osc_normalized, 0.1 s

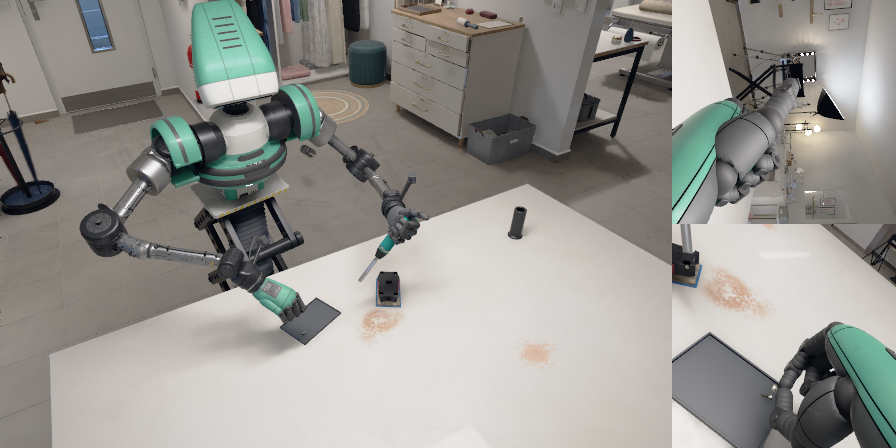R 521 -139 833, -2 27 -96, 91 41 10, 0, tips 18 40 106, 19 53 108, 6 44 68, -10 41 60, -21 40 55. L 616 124 1054, 30 -83 48, -94 -16 30, 0, tips 66 -94 80, 22 -36 66, 5 -35 67, -11 -28 59, -27 -36 69. Base. Camera 1316 -552 1738, -67 47 -58, 60 80 -4

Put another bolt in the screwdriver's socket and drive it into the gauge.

[0.001, 0.004, 0.000, 0.058, 0.002, -0.133, 1.00, 0.000, 0.000, 0.000, 0.000, 0.000, 0.000, 0.000, 0.000, 0.000, 0.000, 0.000, 0.000, 0.000, 0.000, 0.000, 0.037, -0.015, -0.035, -0.064, 0.021, -0.007, 1.00, 0.000, 0.000, 0.000, 0.000, 0.000, 0.000, 0.000, 0.000, 0.000, 0.000, 0.000, 0.000, 0.000, 0.000, 0.000, 0.000, 0.000, 0.000]
